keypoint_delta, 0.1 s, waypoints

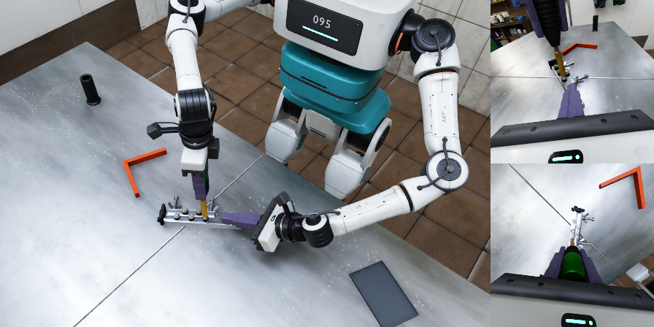R -96 804 607, 0 100 0, 8 0 100, 36. L -40 929 601, -80 44 40, 45 0 89, 0. Base. Camera 1723, 1 76 65, 100 -1 0

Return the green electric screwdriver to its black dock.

R501498500501501535495501463 L499510501502501500501502500 B500500500
